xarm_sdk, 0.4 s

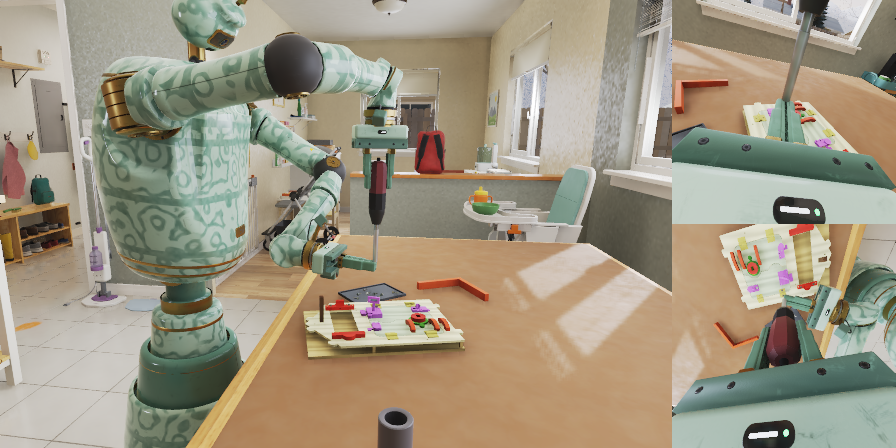R 484 -49 305, -1 -1 -100, -96 -27 1, 34. L 471 -47 120, 98 -17 -8, -17 -98 0, 1. Base. Camera 536 -992 410, -15 97 -20, 99 15 0
right.set_servo_cartesian([483.9, -49.1, 305.5, 179.2, -0.3, -74.2])
right.set_gripper_position(264)
left.set_servo_cartesian([471.5, -46.6, 119.5, -178.3, -85.5, -11.7])
left.set_gripper_position(9)
base.move(0.0, 0.0, 0.0)

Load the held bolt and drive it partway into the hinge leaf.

right.set_servo_cartesian([484.2, -49.4, 303.8, 179.7, -0.4, -74.2])
right.set_gripper_position(188)
left.set_servo_cartesian([471.1, -46.2, 120.9, -179.9, -85.9, -10.1])
left.set_gripper_position(109)
